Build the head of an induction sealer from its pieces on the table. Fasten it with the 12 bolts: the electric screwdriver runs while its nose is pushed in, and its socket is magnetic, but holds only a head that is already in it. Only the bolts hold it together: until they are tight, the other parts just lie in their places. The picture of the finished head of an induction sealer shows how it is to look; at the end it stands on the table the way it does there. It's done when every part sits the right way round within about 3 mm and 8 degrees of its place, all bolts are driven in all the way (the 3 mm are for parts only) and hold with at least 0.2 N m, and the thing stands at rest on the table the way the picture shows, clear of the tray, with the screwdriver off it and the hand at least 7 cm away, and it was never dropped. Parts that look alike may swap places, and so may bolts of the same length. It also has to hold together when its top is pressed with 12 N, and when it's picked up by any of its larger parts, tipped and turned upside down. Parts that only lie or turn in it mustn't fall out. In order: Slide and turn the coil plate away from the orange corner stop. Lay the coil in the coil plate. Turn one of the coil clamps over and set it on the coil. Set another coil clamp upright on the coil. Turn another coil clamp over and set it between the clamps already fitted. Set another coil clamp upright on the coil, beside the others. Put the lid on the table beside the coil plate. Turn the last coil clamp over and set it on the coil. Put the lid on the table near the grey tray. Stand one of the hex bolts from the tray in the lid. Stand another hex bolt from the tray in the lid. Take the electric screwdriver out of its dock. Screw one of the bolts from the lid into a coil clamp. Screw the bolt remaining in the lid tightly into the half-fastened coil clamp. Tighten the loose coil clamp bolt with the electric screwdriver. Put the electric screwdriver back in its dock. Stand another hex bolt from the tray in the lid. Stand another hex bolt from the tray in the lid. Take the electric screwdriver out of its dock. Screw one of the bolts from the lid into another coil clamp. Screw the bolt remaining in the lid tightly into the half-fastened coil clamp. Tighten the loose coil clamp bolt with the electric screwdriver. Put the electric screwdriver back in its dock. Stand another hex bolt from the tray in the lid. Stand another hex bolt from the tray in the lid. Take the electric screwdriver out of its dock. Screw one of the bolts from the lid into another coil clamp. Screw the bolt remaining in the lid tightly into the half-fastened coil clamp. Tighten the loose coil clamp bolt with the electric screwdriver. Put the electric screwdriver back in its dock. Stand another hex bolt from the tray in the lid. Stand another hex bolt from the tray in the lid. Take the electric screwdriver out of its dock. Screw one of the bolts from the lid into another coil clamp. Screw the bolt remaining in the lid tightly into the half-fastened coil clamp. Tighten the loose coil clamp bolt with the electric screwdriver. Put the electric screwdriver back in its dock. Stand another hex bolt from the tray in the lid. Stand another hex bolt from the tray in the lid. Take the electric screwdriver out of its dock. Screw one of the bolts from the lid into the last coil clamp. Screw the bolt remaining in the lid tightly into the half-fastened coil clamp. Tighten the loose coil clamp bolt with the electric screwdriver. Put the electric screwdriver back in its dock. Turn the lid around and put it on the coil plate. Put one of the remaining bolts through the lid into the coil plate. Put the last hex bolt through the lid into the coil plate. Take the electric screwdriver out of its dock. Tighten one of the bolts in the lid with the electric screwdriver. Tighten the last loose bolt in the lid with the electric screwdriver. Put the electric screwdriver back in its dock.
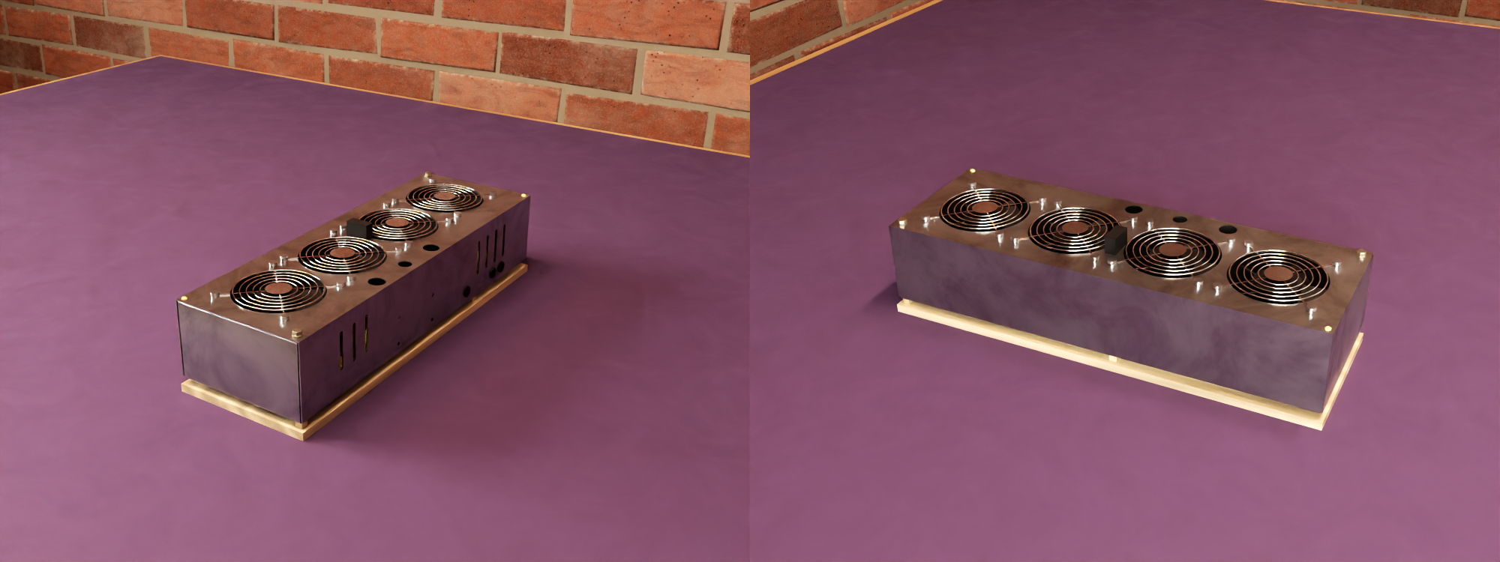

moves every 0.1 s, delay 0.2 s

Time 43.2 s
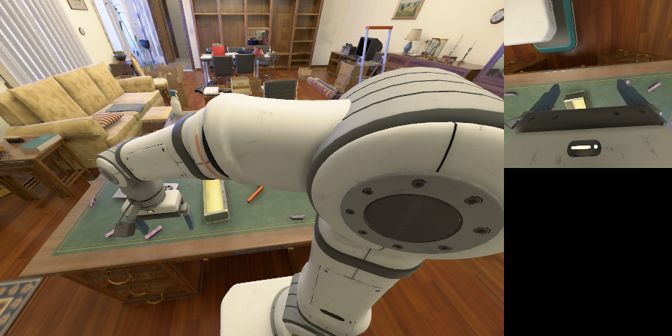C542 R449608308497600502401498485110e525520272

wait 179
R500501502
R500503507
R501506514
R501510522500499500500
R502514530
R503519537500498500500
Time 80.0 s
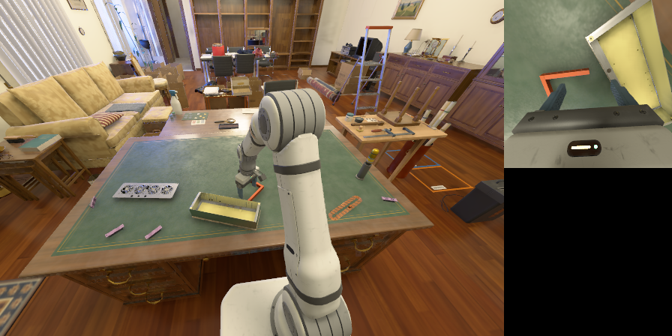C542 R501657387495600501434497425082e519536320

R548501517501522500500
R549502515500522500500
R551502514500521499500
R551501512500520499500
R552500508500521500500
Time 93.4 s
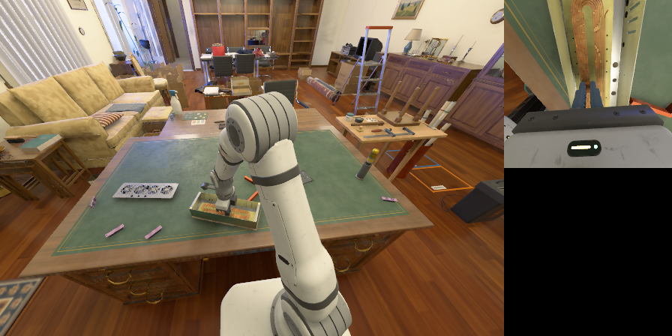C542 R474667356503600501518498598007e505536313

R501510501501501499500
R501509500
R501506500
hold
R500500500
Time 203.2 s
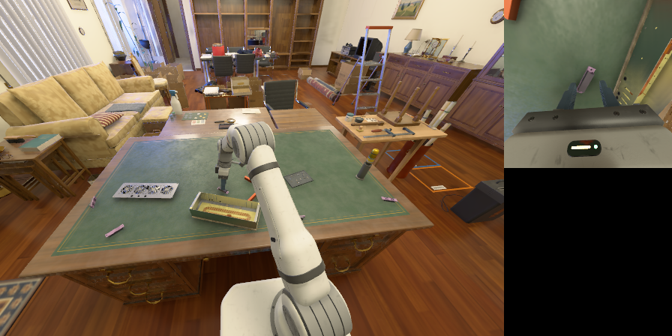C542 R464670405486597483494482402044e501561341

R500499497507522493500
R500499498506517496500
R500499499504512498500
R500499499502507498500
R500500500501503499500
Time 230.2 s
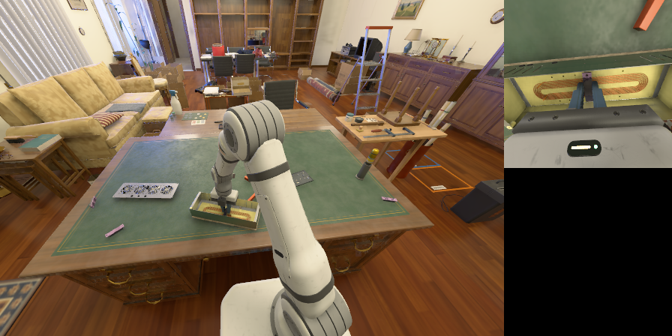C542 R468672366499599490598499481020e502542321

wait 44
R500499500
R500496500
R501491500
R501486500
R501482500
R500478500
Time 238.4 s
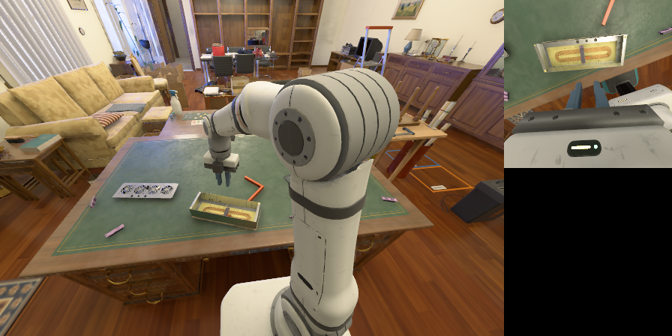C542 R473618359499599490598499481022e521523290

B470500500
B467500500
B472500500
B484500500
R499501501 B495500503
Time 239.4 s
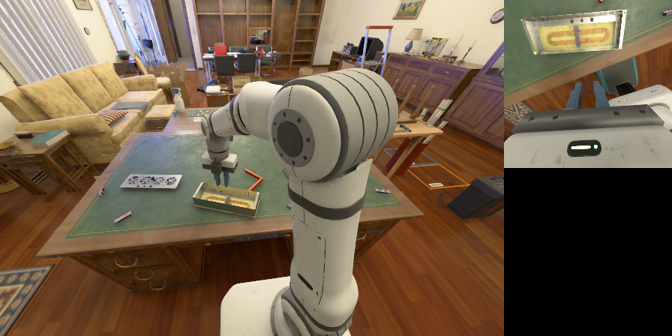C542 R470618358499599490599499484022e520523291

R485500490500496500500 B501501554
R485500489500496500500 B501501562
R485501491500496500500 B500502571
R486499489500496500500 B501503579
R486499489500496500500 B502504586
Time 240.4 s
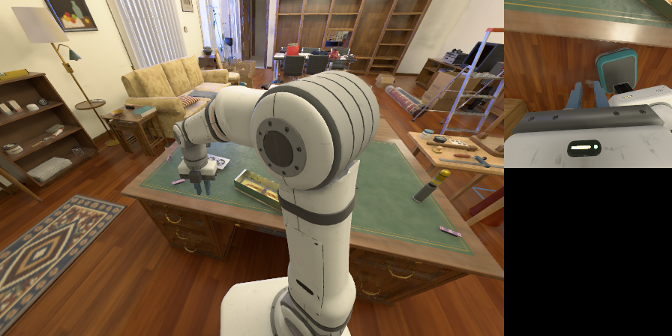C542 R455617347500600490600499497022e517523289

R493499493500498500500 B501508613
R493500494 B503511612
R492502498500499500500 B502510611
B501509613
R501496496 B506514609
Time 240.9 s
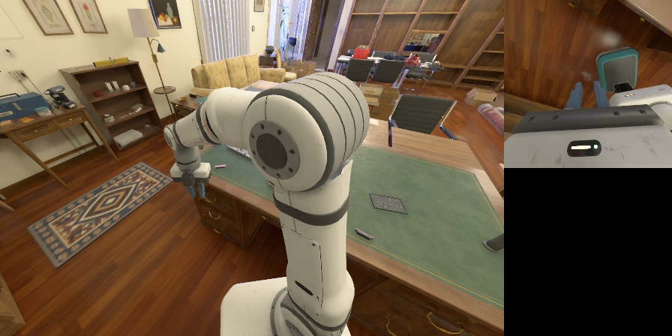C542 R452618344502599489600498500022e517524288

R495504505500501500500 B507514600
R508503510500503500500 B503507588
R519494504501503501500 B505510592
R505501509500502499500 B506513583
R505504511499503499500 B502507574
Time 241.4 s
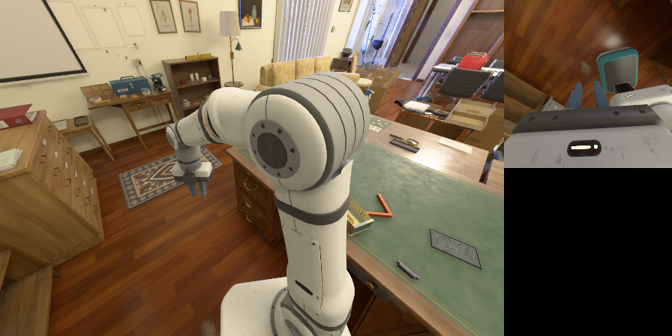C541 R452617347499600491600500498022e514524291

R517495503 B501508579
R505500503 B502512573
R498505506499501499500 B498509571
R506497500 B498510572
R503498501501501500500 B500514564
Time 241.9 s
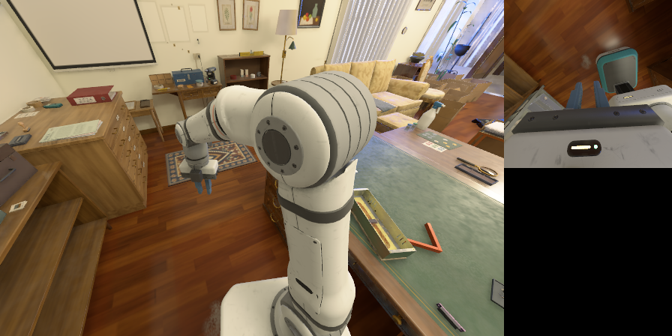C542 R457618349500599489600499495022e516524289

R500504508500502499500 B498512556
R511499506500503500500 B497511551
R511498506500503501500 B497514543
R506502509500503500500 B496514538
R510500506500503500500 B496514533
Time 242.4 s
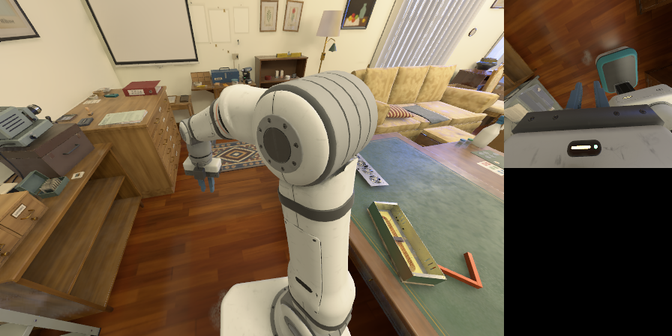C542 R459617352500599490600499491022e517524290

R511499505500503500500 B497515525
R509501508500503500500
R510500508500503500500 B501515511
R511499507500503500500 B506515507
R509500507500503500500 B511515500
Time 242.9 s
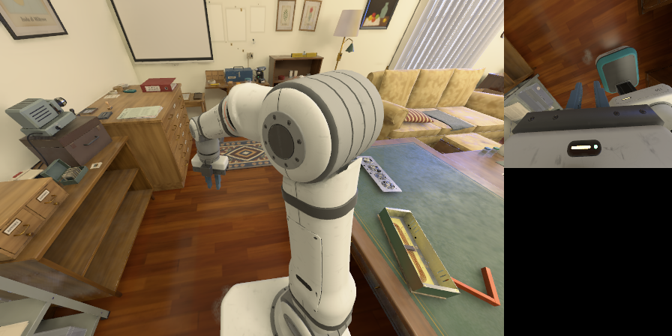C542 R465618356499599490599499485022e518524291

R510501507500503500500 B516515494
R511500506500503500500 B521514487
R510500507 B526514484
R508500506500502500500 B530513483
R506500504 B534513482
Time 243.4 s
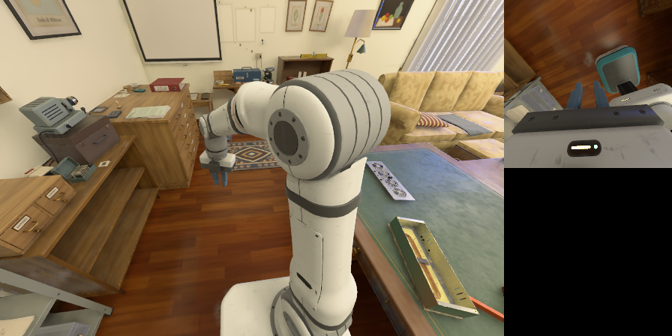C542 R470618360498599490598500480022e520523290

R504500501 B538512482
R502500501 B542511482
R501500501 B545511482
R501500501 B548510482
R502500500 B551509482
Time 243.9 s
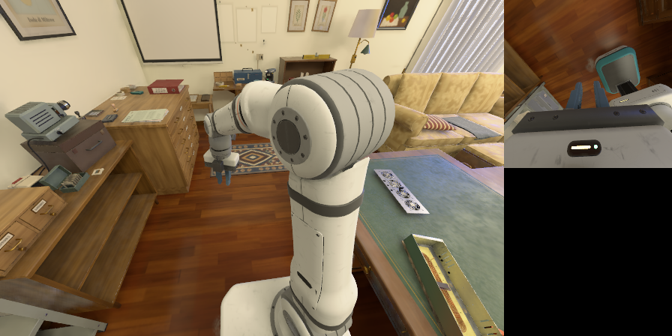C542 R472618361498599490598500479022e521523289

B552509482
R502500501 B554508482
B555507482
R502500501 B555506482
R502500500500501499500 B555506482
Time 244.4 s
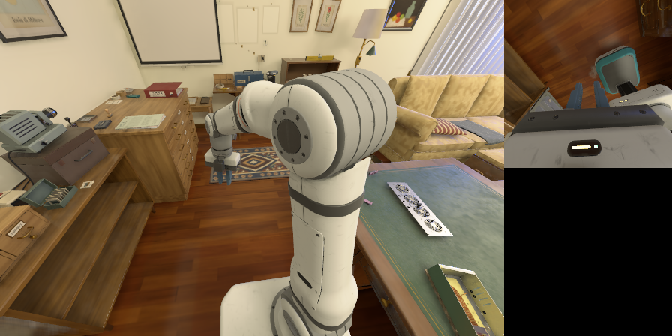C542 R473618361498599490598500479022e521523289

B555505482
R501500500500500500500 B554504482
R502500500 B552503482
B550503482
R501499499 B548502482
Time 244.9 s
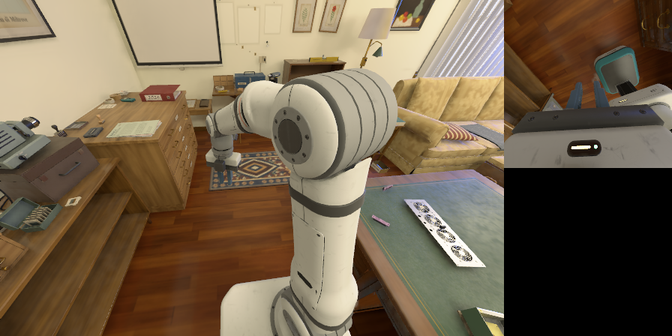C542 R474618361499599490598499478022e521523291

R502500500 B546502482
B543501482
R502500500 B539500482
B535500482
B530500484
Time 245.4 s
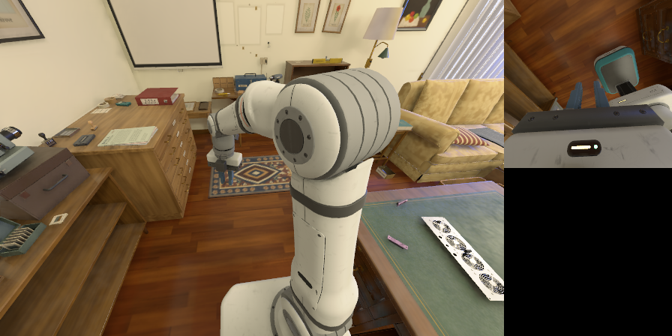C542 R475618361499599490598499478022e522523291

B526499484
R501499499 B522499484
B517499486
R499499497500499500500 B512498488
R498499496 B507498491
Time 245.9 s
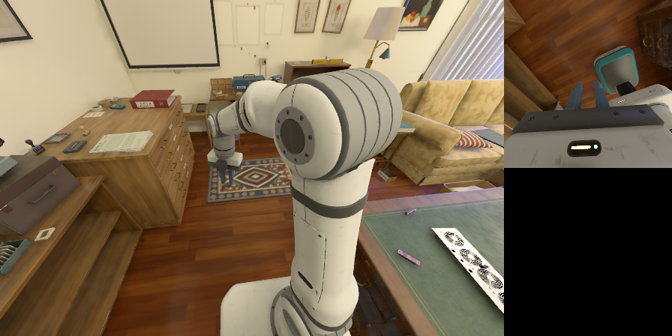C542 R476618361499599490598499478022e522523290

R498500497500499500500 B502498492
B500497490
R502499500 B500497484
R506500504500501500500 B500497477
R510501506500503500500 B499497468
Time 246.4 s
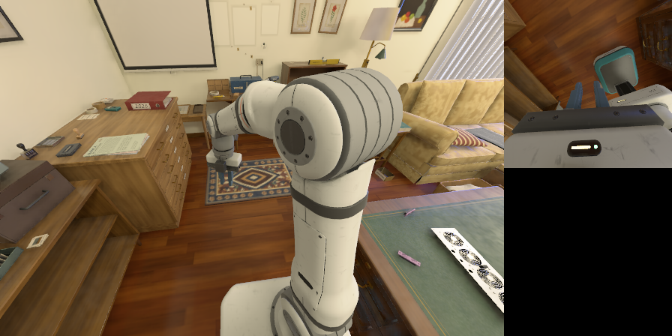C542 R475618361499599490598499480022e522523291

R513500506500503500500 B499497459
R515500507500504500500 B500496450
R516500508500504500500 B500496441
R517500508500504500500 B499496432
R517499506500504500500 B500495423
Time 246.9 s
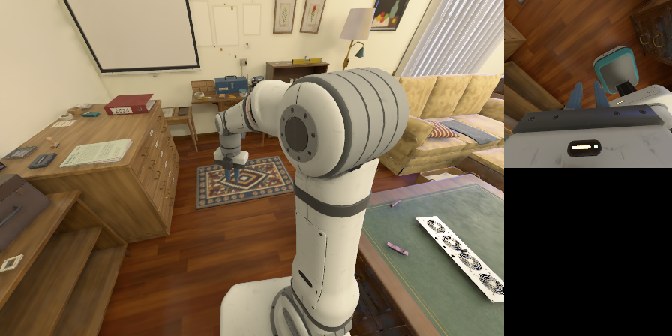C542 R482618364498599490596499474022e524523291

R517500507500504500500 B500494415
R517501507500504500500 B500494406
R515500505500504500500 B499493400
R515500504501503500500 B501491396
R514501505500503500500 B501491391
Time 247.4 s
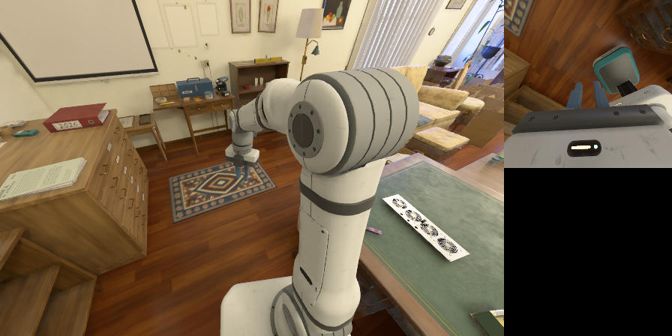C542 R491618368497599490594499467022e525523292

R511499502500503499500 B501490384
R512499503 B502488383
R512501504500502500500 B501489380
R506500501 B502488377
R505499501 B504484382
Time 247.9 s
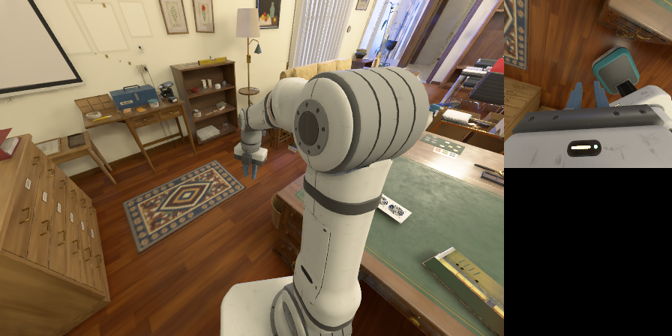C542 R497618370497599490593499463022e526523291

R505501503 B502487386
R494499495 B500486385
R495499497501499500500 B502481396
R500502502500498500500 B499482395
B498482392
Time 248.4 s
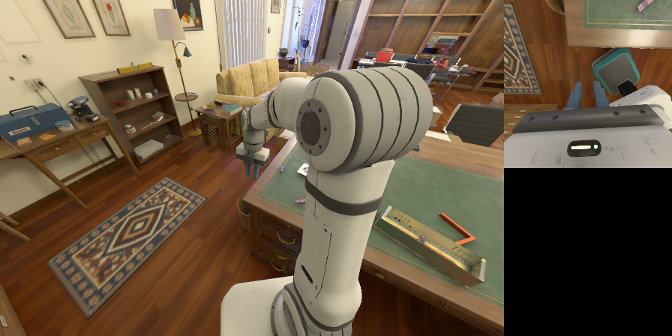C542 R498618370496599490593500462022e527523290

R499499497500499500500 B501477403
R502502502499498501500 B499478409
R491499495500497500500 B497478411
R490498494 B498474420
R497501500500498500500 B497473424
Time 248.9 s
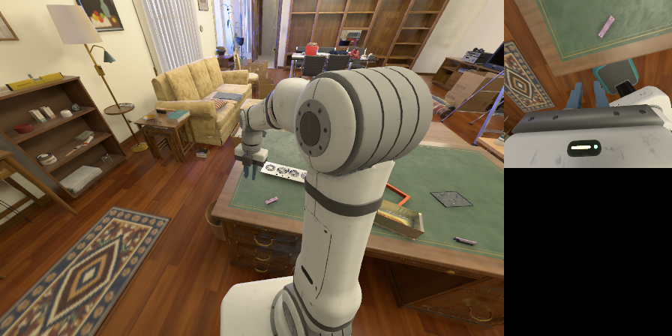C542 R497618369497599490594499465022e528522291

R494500496500498500500 B495473423
R495499495500498500500 B497470433
R496501499500497500500 B497470442
R489500494500496500500 B496470447
R487499493500496500500 B498467462
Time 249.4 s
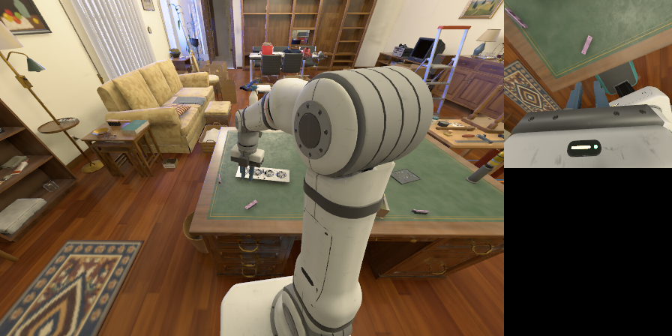C542 R493618367498599490595499470022e526522290

R487502496500496500500 B496467473
R483499490500496500500 B495467476
R487499492500496500500 B496466482
R492500496500497500500
R492500497500498500500
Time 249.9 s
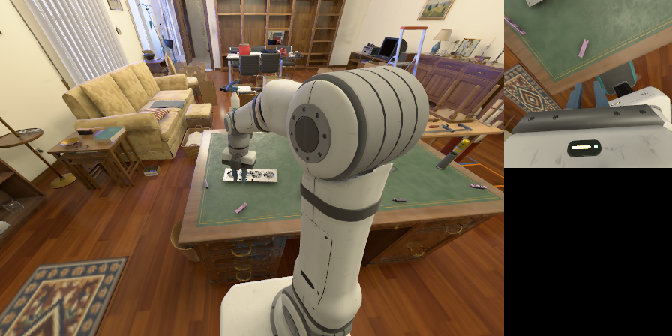C542 R486618363498599490597499476022e526522290

R493499495500498500500
R496500498
R498501499
R498500498
R498499498
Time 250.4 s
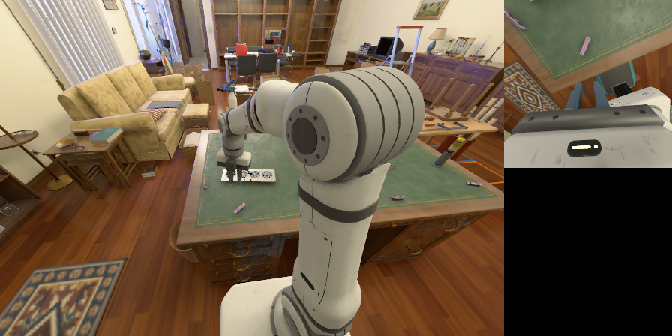C542 R483618361499599490598499480022e525522289

R499499499500499500500
R499500499
R499500499
R500500500 B500500500
hold
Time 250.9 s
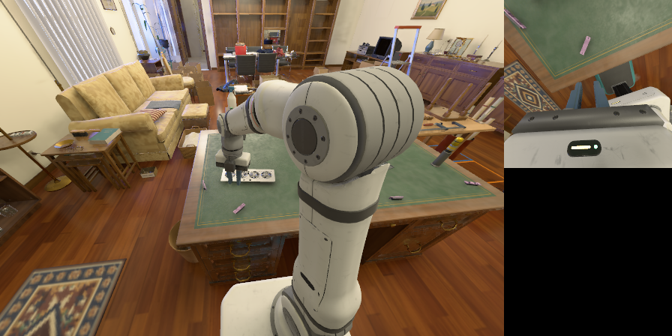C542 R482618361499599490598499481022e524522289

hold
hold
R500499500
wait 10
B506500500
B518500500
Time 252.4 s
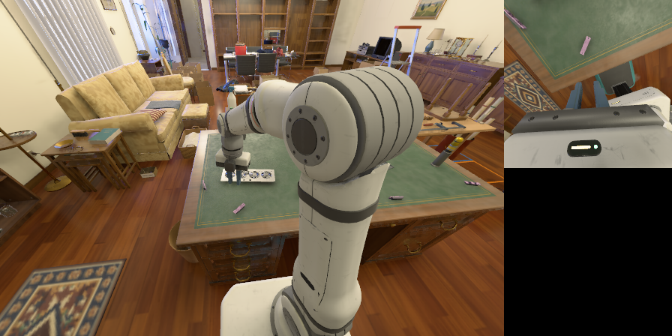C542 R482618361499599490598499481022e524522289

B528500501
R499502502 B534501503
R498500499 B535501503
R498499499 B530501503
R499500499 B519501504
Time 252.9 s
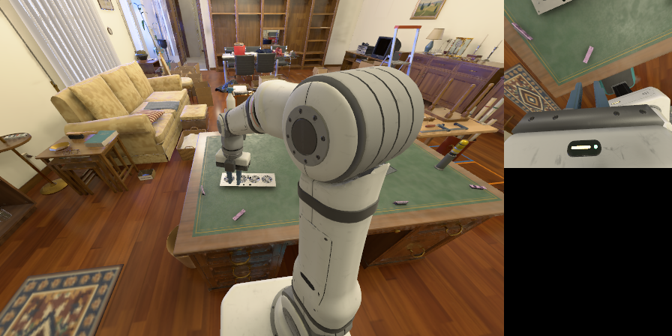C542 R482618361499599490598499481022e524522291

hold
hold
R500499499
hold
hold
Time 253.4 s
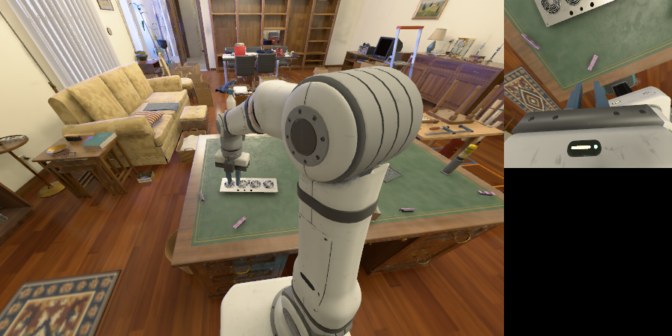C542 R482618361499599490598499481022e524522289

hold
hold
hold
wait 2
B500500500
hold
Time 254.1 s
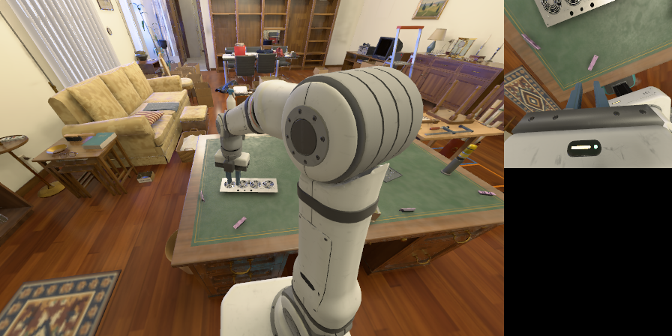C542 R482618361499599490598499481022e524522289

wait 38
R499501501500500499540
R495504502499501497540
R490509504498503494540
R483515507498504491540
R477520509498505487540
R472525511499507483500
R470528511501508481500
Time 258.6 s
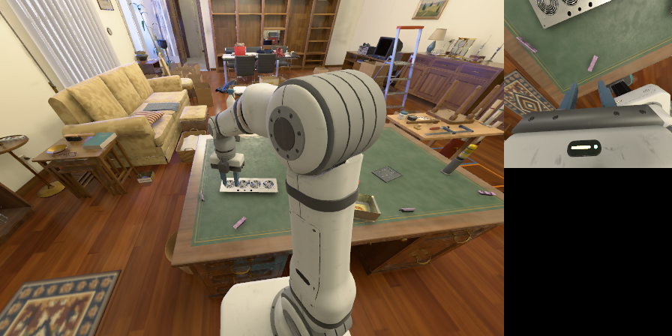C542 R477622363507599487597490477043e519525295

R468529512504509481500
R468529513508509482500
R468529514511509482500
R468529514513509483500
R467529515516509485500
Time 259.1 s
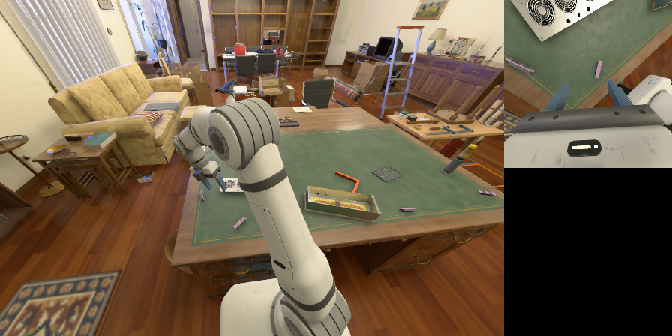C542 R461638369538592488583461462074e496539312

R467528515518509486500
R467527515520509487500
R467526514522509489500
R467525513524509492500
R468524512524508494500
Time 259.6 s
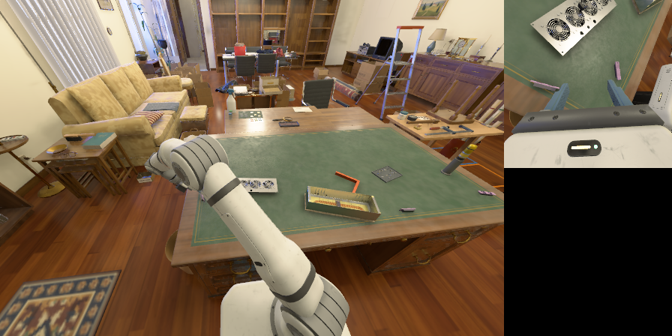C542 R443653378562578505561455435074e472562320

R469523513524507496500
R473520512522506498500
R480516509518505499500
R486512506514504500500
R490508504510503501500
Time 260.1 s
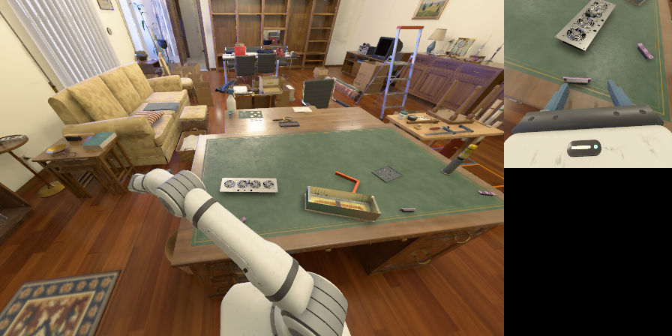C542 R427666385572564525546483413074e456589320

R494504503506501500500
R498502501503500500500
hold
hold
hold
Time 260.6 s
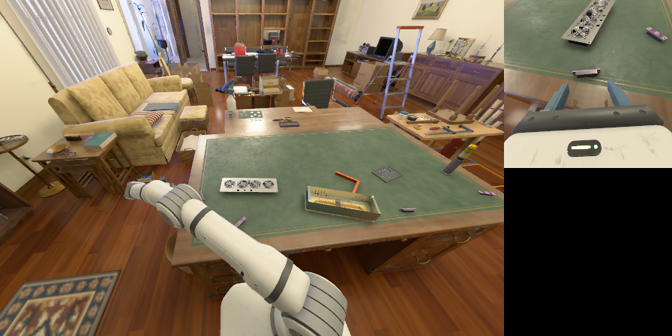C542 R422669387574560532541498409074e452599319

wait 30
R501500500500500500494
R503502503
R507505506500500500494
R514509508
R518512509
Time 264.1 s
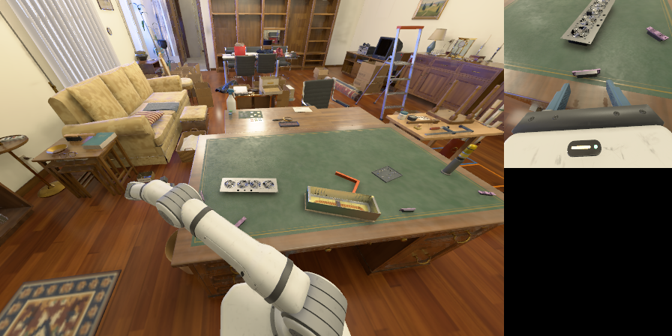C542 R422670387574560532541498409068e452598320

R518513510500499500500
R515511508
R510507504499500500503
R506504502
R503502501500500500500
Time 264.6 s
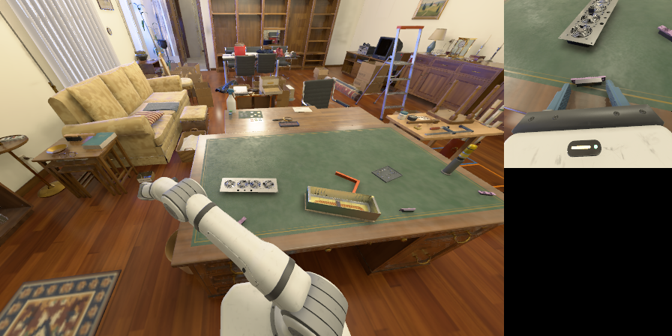C542 R431676392573560532542498409068e455597323

R502501501500500500497
hold
hold
R501501500500500500494
hold
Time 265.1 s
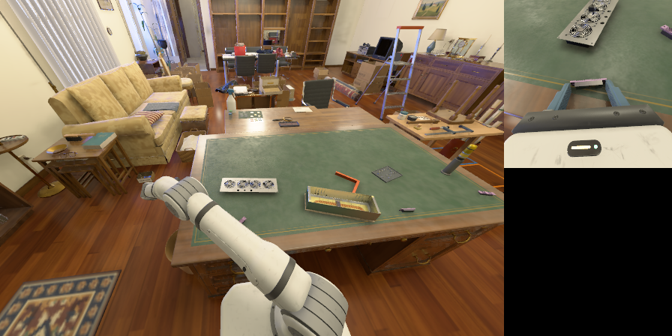C542 R432676392573560532542497409066e456596324

R501501500500500500494
hold
R501501500500500500494
hold
R500501500500500500494
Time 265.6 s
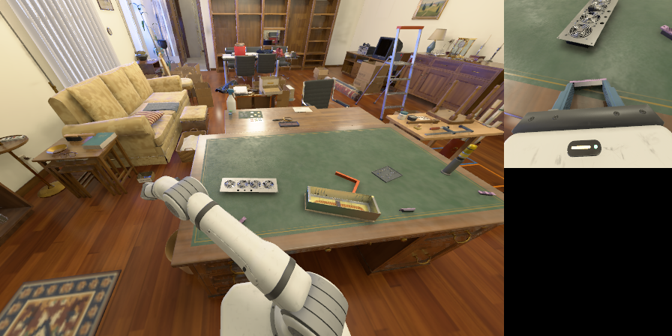C542 R432676392573560532542497409055e456596324

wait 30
R501499501
R501496501
R504490503499501500500
R508485505497502500500
R516482509494503501500
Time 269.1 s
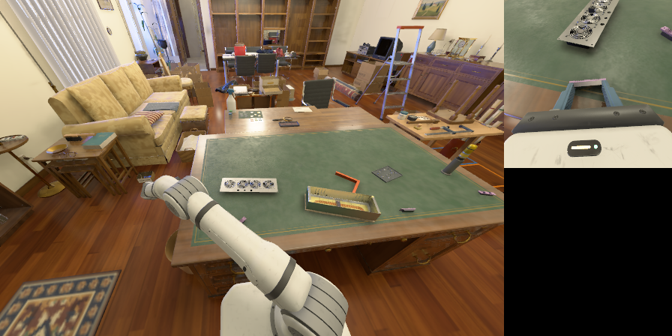C542 R433675393573560531542497409052e457595324

R524481513491504502500
R532481518489505502500
R538483520487506503500
R542486520485506504500
R544488519484505504500
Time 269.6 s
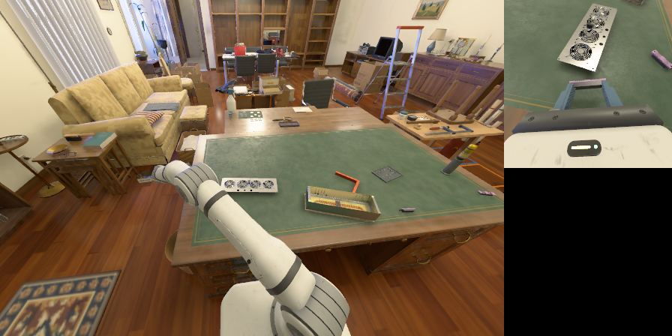C542 R445666400573566517536484408052e463588330

R544489517485505505500
R544490515485505506500
R546492513484505508500
R547494511484504509500
R548496509485504510500
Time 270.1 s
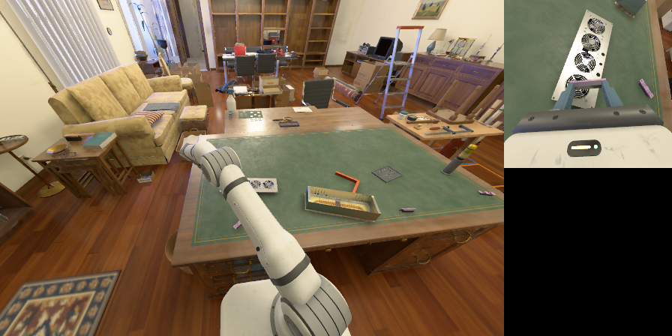C542 R469661410567574490530461413052e479582341

R548497508486504510500
R548499507486504511500
R548500506487504513500
R547500505489503514500
R546500505490503514500
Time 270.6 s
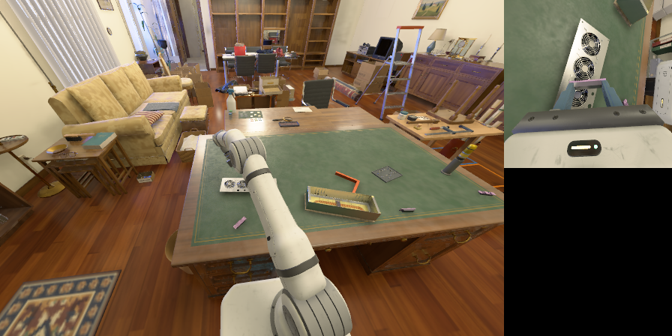C542 R495660415549579464534445424052e498579351

R546501505491503515500
R547501505492503516500
R547500505494503517500
R547501505496502517500
R547503505498502517500
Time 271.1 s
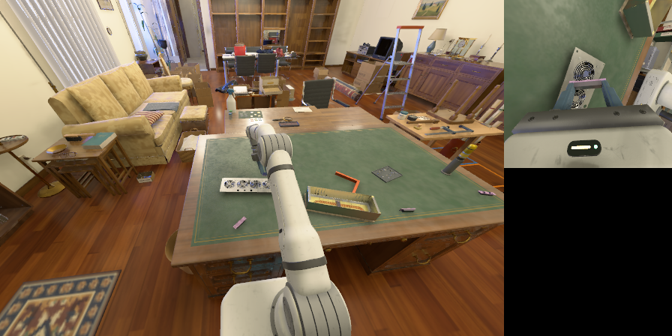C542 R523660419520583447548445432052e523579358

R546503504499502517500
R546504504500502518500
R548505502501502518500
R549506500502502517500
R548507498503501517500
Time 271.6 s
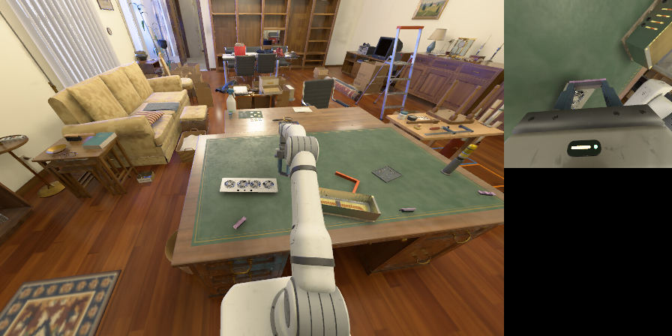C542 R546662421493584445560460431052e541582360

R546510496504501516500
R544512494504502516500
R541514492505502515500
R539515491505501514500
R532515491505501511500
